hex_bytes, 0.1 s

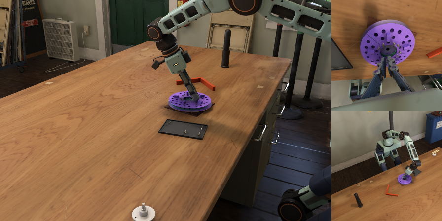R 112 455 1118, 48 88 0, 4 -2 100, 6. Base. Camera 509, 0 42 91, 100 -1 0

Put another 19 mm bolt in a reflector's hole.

800800800800800800EAE800800800
